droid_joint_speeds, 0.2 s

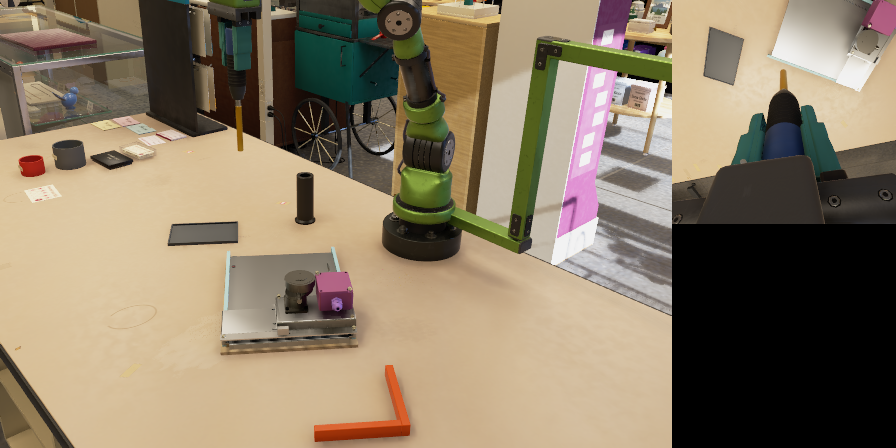R joints -20 23 -70 59 -34 144 87, 356 -148 414, 0 0 -100, 7 100 0, 32. Camera 991 820 658, -60 -67 -44, -75 66 2

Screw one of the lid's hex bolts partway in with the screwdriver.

[0.06, 0.11, 0.66, -0.42, -0.21, 0.23, -0.97, 0.77]
